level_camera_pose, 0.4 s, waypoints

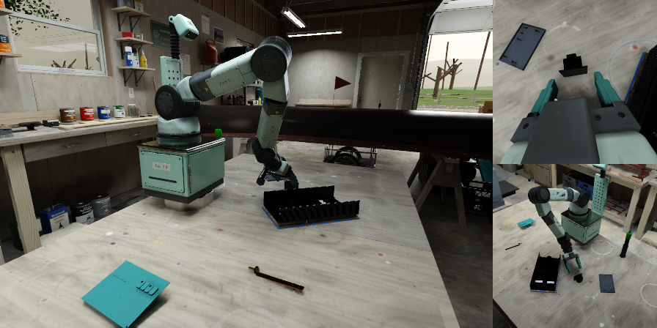R 171 355 1068, 48 68 55, 75 0 -66, 73. Camera 418, 0 26 97, 100 -1 0
R543589517548568555575500434073

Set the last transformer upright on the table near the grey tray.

R545587520531588535575500434073
